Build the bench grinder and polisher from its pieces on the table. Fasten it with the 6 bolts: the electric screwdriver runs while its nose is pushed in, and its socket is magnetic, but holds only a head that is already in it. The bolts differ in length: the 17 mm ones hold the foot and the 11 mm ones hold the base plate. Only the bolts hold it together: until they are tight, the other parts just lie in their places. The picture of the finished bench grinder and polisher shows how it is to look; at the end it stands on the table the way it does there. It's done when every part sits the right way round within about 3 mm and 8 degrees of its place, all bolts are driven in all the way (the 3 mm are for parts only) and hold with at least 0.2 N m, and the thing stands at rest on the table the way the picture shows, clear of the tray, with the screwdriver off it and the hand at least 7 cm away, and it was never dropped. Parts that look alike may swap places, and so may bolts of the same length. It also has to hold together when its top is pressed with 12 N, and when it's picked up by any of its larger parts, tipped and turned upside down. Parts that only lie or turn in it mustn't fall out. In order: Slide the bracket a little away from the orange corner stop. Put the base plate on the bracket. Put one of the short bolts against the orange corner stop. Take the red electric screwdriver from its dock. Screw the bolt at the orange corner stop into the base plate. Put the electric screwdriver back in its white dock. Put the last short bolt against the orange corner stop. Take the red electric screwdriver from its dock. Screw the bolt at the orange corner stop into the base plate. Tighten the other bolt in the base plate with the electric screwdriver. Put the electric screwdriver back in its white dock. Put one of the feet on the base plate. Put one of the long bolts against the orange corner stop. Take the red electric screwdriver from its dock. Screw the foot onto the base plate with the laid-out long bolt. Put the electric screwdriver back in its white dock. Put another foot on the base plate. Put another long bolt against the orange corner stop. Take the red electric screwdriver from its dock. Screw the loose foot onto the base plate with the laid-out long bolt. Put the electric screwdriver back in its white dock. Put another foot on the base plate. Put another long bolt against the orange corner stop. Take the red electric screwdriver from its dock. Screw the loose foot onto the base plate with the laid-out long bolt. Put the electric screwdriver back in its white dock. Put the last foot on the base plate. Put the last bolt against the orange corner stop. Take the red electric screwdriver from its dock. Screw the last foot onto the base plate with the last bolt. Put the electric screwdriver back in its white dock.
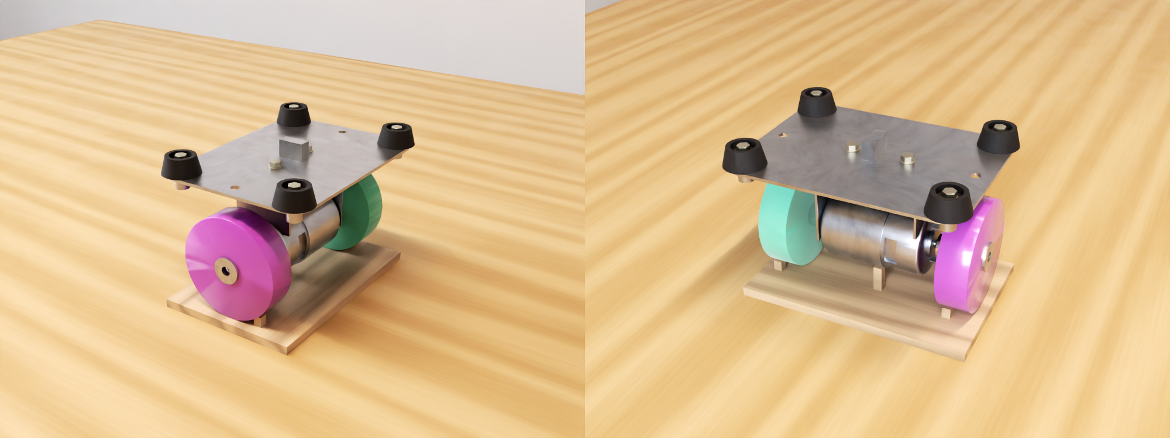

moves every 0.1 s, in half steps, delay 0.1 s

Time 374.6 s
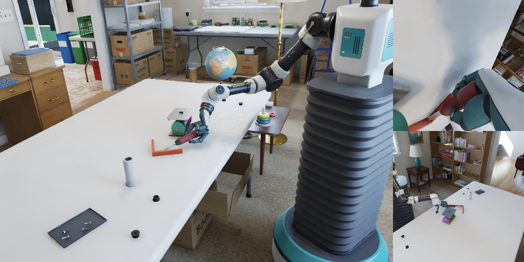C525 R484659571417530453555558440023t516531623i523568625m506569624r490543556l478542551e585614632

R505490497
R508484502
R509476508
R510466512
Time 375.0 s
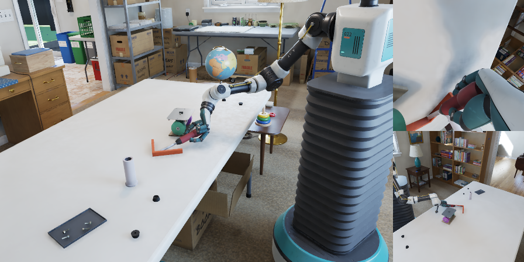C525 R485657572417531453555558440023t516531623i523568625m506569624r490543556l478542551e586613634

R511460515
R510468510
hold
hold
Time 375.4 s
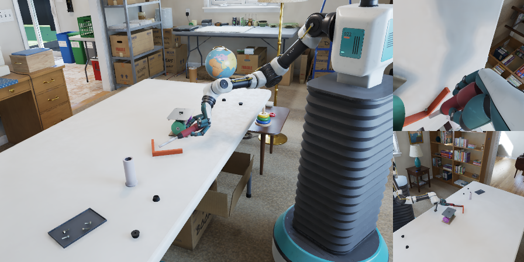C525 R487652574417531453556558440023t516531623i523568625m506569624r490543556l478542551e586611640

R500494498
hold
hold
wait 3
Ri499493498
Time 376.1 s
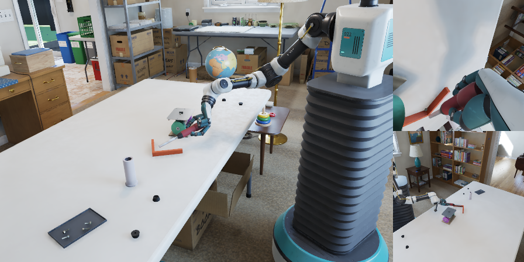C525 R486651574417531453556558440023t516531623i523568625m506569624r490543556l478542551e586611639

Rt500516495
hold
Ri499494499
hold
hold
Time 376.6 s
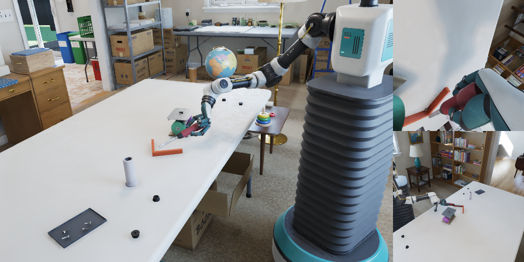C525 R486651574417531453555558440023t517531623i524568626m506569624r490543556l478542551e586611639

Rt499516495
Ri499493498
hold
hold
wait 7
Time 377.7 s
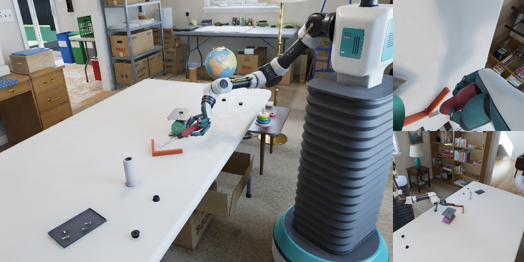C525 R486651574417531453556558440023t517531623i524568625m506569624r490543556l478542551e586611639

hold
Rm501488495
hold
Rt498516494
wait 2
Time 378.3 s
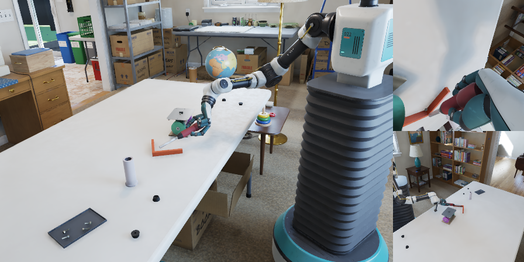C525 R486652574417531453556558440023t516530623i524567625m507569624r490543556l478542551e586611639

Rt499517495m499488496
hold
Rt500517495
hold
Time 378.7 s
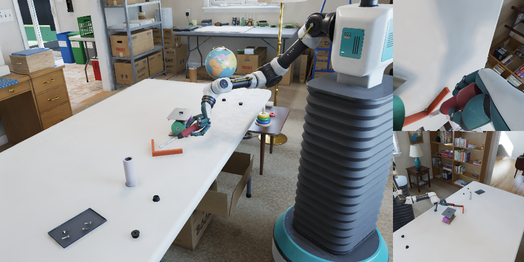C525 R486652574417531453556558440023t516530624i524567625m507569624r490543556l478542551e586611639

hold
hold
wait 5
Rt500517494
hold
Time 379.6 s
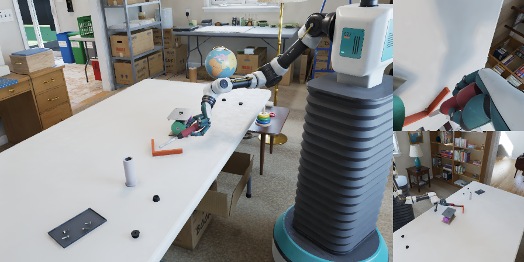C525 R486651574417531453556558440023t516530624i524567625m507569624r490543556l478542551e586611639

hold
hold
hold
hold
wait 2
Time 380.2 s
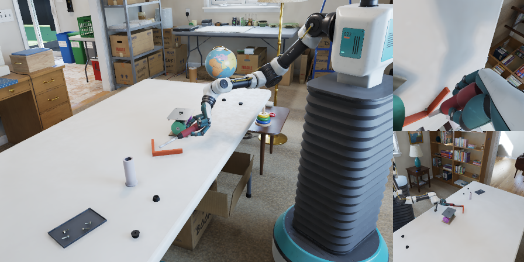C525 R486651574417531453556558440023t517531623i524568625m506569624r490543556l478542551e586611639

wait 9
Rt500516494
hold
hold
hold
hold
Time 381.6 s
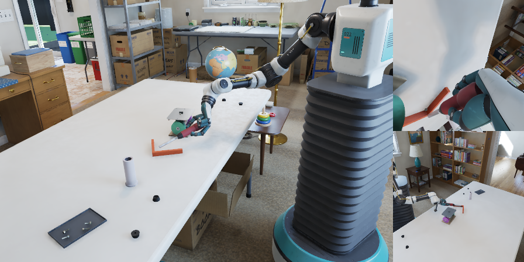C525 R486652574417531453556558440023t517531623i524568625m506569624r490543556l478542551e586611639

Rt499516495
hold
hold
Rm500488495
hold
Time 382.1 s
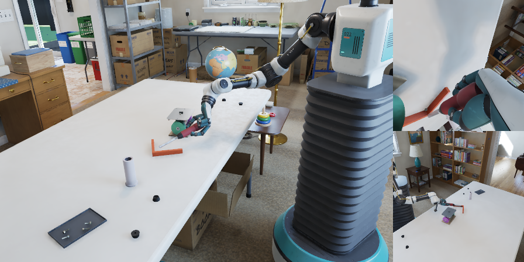C525 R486652574417531453556558440023t517530623i524568625m506569624r490543556l478542551e586611639

hold
hold
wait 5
R504498501
R504502503500498500500
